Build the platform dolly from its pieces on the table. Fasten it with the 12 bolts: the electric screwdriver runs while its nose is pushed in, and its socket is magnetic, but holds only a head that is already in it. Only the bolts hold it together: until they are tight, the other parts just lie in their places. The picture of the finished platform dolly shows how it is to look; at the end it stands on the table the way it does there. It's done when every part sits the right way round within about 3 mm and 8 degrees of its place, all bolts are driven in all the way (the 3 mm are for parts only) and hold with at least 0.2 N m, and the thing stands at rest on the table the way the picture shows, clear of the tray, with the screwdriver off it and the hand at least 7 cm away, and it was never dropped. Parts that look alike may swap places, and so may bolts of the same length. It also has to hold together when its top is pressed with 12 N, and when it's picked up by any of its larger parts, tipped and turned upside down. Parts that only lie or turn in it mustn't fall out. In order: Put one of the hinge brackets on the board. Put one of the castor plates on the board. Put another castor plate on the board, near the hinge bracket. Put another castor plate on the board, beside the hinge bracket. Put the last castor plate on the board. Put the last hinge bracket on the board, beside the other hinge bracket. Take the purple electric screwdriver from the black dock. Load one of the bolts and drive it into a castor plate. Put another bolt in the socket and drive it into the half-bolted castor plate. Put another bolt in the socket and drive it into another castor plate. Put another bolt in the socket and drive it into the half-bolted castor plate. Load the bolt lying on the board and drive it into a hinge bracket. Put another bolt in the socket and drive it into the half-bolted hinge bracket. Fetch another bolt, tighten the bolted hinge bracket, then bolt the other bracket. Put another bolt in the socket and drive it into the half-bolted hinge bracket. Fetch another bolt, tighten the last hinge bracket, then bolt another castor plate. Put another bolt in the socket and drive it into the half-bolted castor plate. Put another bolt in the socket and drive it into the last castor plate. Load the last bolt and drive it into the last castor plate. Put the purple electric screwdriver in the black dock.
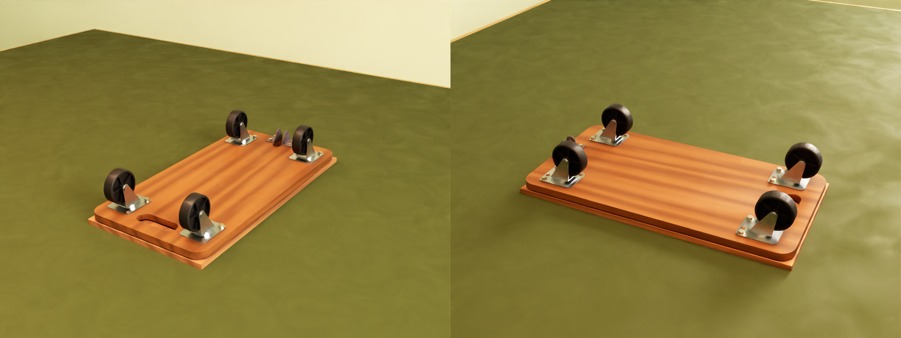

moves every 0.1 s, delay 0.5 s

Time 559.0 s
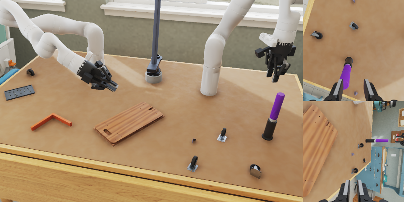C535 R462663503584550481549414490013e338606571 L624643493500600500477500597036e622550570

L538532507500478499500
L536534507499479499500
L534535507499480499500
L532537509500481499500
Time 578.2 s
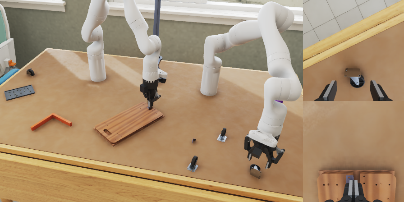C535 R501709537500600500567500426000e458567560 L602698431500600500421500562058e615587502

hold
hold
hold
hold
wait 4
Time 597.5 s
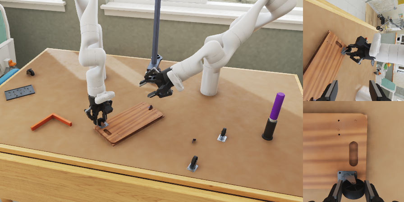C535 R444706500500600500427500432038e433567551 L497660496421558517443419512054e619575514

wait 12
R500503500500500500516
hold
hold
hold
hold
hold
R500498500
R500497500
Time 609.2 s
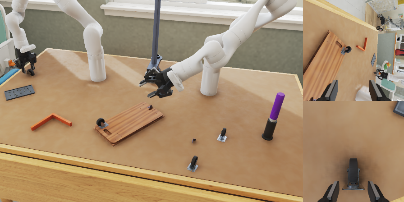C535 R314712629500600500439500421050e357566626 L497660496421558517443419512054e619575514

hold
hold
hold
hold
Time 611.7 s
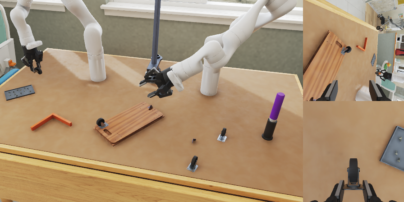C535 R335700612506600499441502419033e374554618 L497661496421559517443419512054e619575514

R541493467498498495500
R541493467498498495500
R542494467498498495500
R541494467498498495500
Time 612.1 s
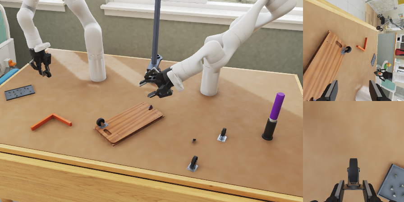C535 R353698598511599498443504418033e382550612 L497661496421559517443419512054e619575514

R541494467498498494500
R540494467497498494500
R541494467497497493500
R541493467497497493500e504501488
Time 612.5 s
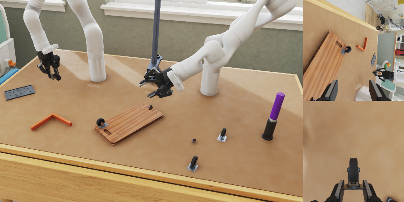C535 R371695584517598496446507416033e390548609 L497660496421559517443419512054e619575514

R541494466497497493500
R542494465497498493500
R542494465497498493500
R542494466496497492500
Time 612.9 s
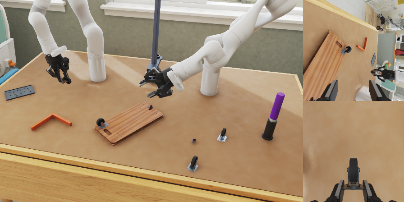C535 R388692570525597495449509415033e394547605 L497661496421559517443419512054e619575514

R541494466495497491500
R541493466495497491500
R541493466495497490500
R542493465495497490500
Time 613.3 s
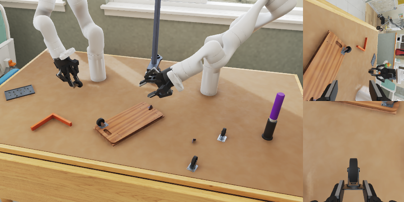C535 R406690556534594493453510412033e395548599 L497661496421559517443419512054e619575514

R542493465495496490500
R541493465494496489500
R541493465494497488500
R541494466493497487500
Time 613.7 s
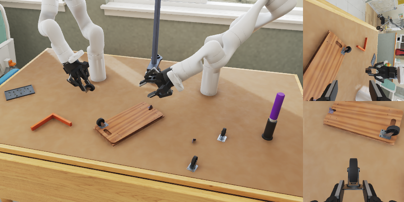C535 R424687542544589490458511410033e393550592 L497660496421559517443419512054e619575514

R541494466492496487500 L499501500
R540494464491496485500 L496503501
R539493464491496484500e466541465 L492506502
R536493468491497484500 L487509504
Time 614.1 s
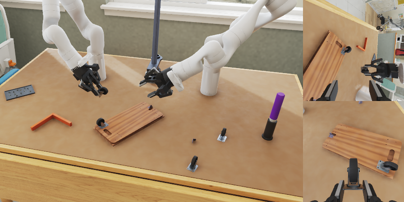C535 R442684528557581488465510407033e387555582 L497660496421559517443419512054e619575514

R531494473491498486500 L485511505500500499500
R522496480493499490500 L488509504
R512497486495499493500 L492506501
R505499492
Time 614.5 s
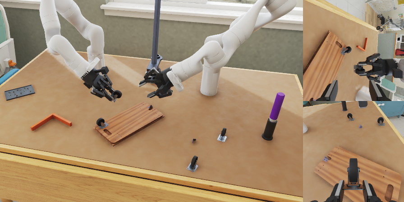C535 R460682514572568485473507404033e377566569 L496661496421559517443419512054e619575514

R500500496 L498500501
hold
hold
hold
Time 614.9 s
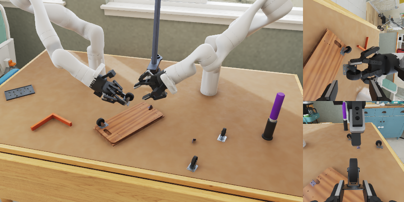C535 R474679503584551482478501402033e366583557 L491665497421559517442419512054e615577510

hold
hold
L499501500
L497503500
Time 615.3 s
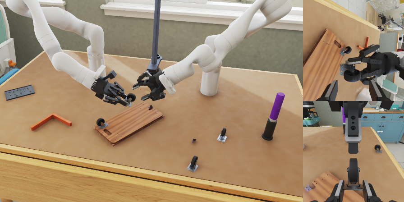C535 R475679501586548481479499402033e364587555 L490666498421559517442419512054e614577509

L494506501
L490510502
L488512503499500501500
L488511503
L490508502
L492506503
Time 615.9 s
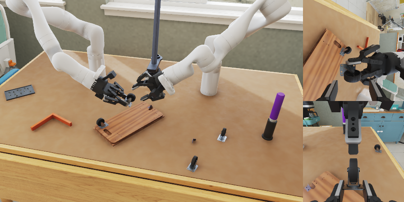C535 R475679501585548481479499402033e364587555 L489666498421559517442419512054e613578509

L496504501
L498501501
hold
L500499499500500500471
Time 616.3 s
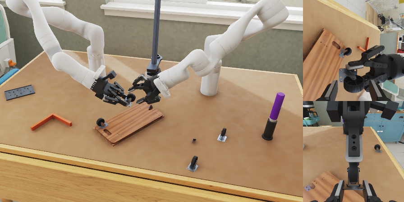C535 R475679501585548481479499402033e364587555 L484671499421559517443419513054e610581504

hold
L500500500
hold
hold
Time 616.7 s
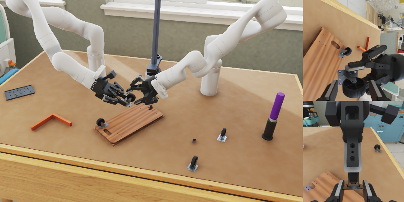C535 R475679501585548481479499402033e364587555 L482672499421559517443419513055e608583503

hold
hold
hold
hold
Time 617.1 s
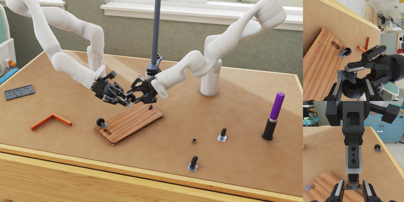C535 R475679501585548481479499402033e364587555 L482672499421559517443419513038e608583503

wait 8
R500500500500500500517
hold
hold
hold
R499500500
R495497501
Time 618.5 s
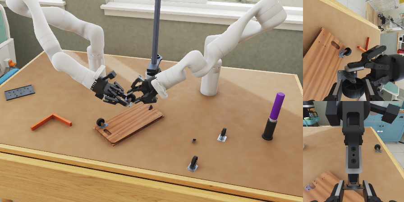C535 R475679501585548481479499402033e364587555 L482672499421559516443419513038e608583503

R488493503
R478490507501501500500
R469488510504502501536
R460491513508504502500 L501501501501499497500
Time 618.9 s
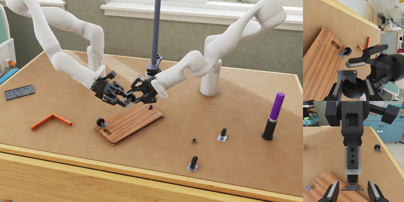C535 R475679501586548481479499402050e364587555 L482672499421559517443419513038e608583503

R455496518513507504500 L503503503503497494500
R452503522517510505500 L506506507505495491500
R453507524519512505500 L511510510506492487500
R453510525520513506500e520476521 L513512512507490483500
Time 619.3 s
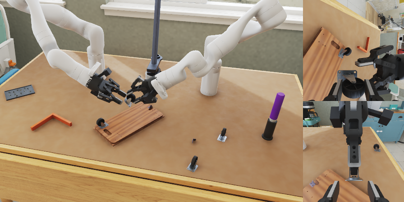C535 R468676503585549481477501403050e363583560 L482672499421559517443419513038e608583503

R453510524520513506500 L513512511507488481500
R456509523519513506500 L513511512507488481500
R458509522517513506500 L513510512505488482500
R460509521516513506500 L513510511504488483500
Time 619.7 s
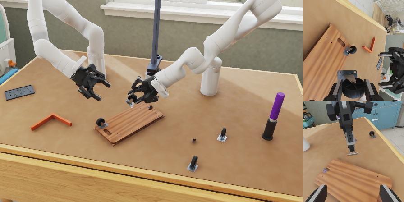C535 R449675511580557481466518408085e366571573 L484674501426565516435424505038e604577506

R460509521516514506500 L512511511504487483500e455481538
R460509522516514506500 L512510511503487483500e453484539
R459509522515515507500 L512509511502487483500e455488538
R459508522514515507500 L512510510502486483500e458493534
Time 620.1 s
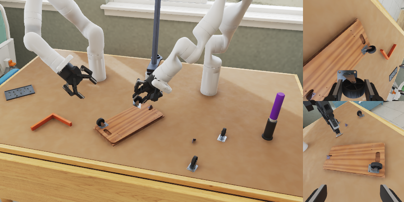C535 R430679521571568483446537424085e372562582 L489679506442581512419444485038e587562520

R459508522514515507500 L512511511501486484500e460497532
R459509521513516507500 L512511511500486484500e461499530
R459509522513517507500 L513511511499486484500e461502530
R456510523513518508500 L513513511499486483500e459506530
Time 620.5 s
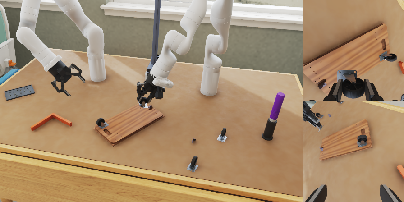C535 R413682530562577485429547447085e377558586 L495684511461592508412465466038e570554535

R452509523513519508500 L512516511499487485500
R451509524513520508500 L509520508498490489500e466511514
R450510524512521509500 L506524505499494493500
R451511524511521509500 L503525503499498496500
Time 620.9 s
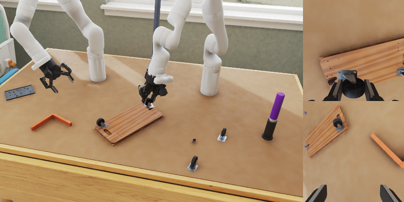C535 R396686539552585487416548475085e380555589 L500688515480598504416485447038e554552548

R451511524510521509500 L501522501
R451510525510521509500 L500516500500500500500
R452509525509522510500 L500508500
R452509524508522510500
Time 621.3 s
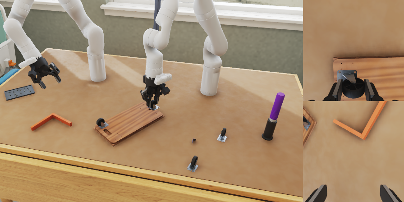C535 R376690550539592490409540509085e381555590 L504695519498600500425499434038e539555558

R452510524507522510500
R452510525506522510500 L500500499
R455509524505521510500
R458508522504520509500
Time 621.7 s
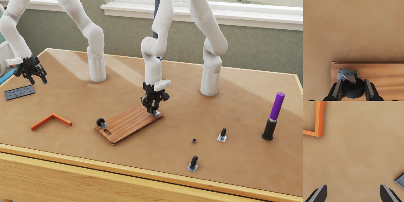C535 R355694560525597494413525542085e380556589 L504703519500600500426500433038e532559555

R466507517503516508500
R476505512502511506500
R487503506501506504500
hold
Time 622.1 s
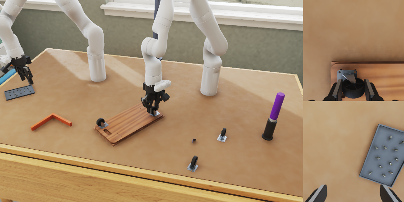C535 R335698571510599497429509570085e377558587 L504703520500600500426500433038e532560555

R499500500
hold
R500500500500500500500
R500500500
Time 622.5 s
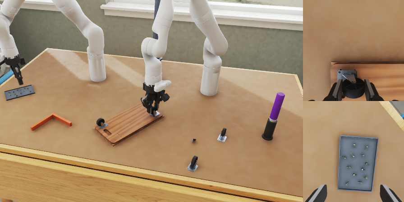C535 R323700577500600500445501583085e373561585 L504703519500600500426500433038e532560555

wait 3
L500501500
L500502500499500500500
L500504500
L500504500498501499500
L500504500
L500504500
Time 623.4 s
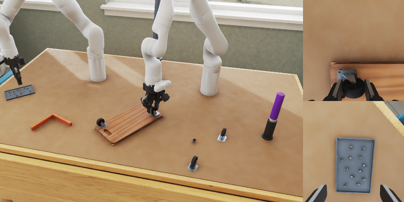C535 R322700578499600500446500584085e373561584 L504703519500600500426500433038e532560555

hold
L500503500
hold
hold
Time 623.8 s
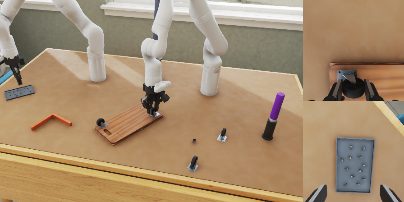C535 R322700578499600500446500584085e373561584 L504705519501600498426499433038e531560555

hold
hold
hold
hold
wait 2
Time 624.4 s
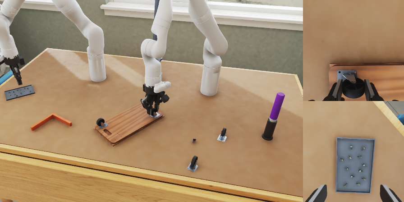C535 R322700578499600500446500584085e373561584 L504705519501600498425499433038e530561555

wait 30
L500503500500500500516
hold
hold
hold
hold
L500498500
L500496500
L500493500
L499490500
L499488500
